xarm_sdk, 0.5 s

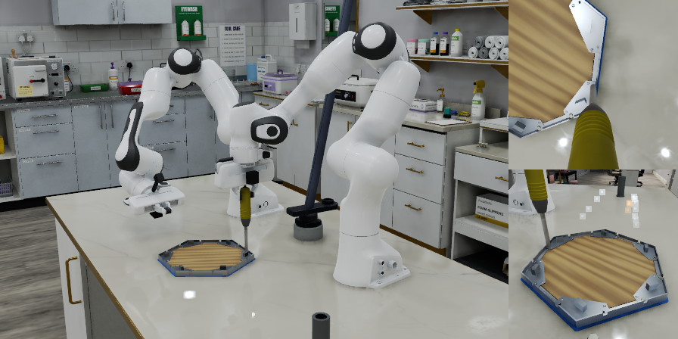R 429 -213 105, -20 95 -25, 98 21 0, 2. L 261 47 198, 1 1 -100, -99 -13 -1, 34. Camera 1062 1658 707, -45 -86 -23, -89 46 -2
right.set_servo_cartesian([429.0, -212.6, 104.7, -180.0, -75.2, 102.1])
right.set_gripper_position(17)
left.set_servo_cartesian([260.8, 46.5, 198.0, -179.7, 0.3, -82.7])
left.set_gripper_position(360)

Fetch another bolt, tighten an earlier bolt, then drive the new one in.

right.set_servo_cartesian([429.1, -212.6, 104.8, -180.0, -75.3, 102.1])
right.set_gripper_position(3)
left.set_servo_cartesian([260.8, 46.6, 192.8, -179.8, 0.0, -82.7])
left.set_gripper_position(288)
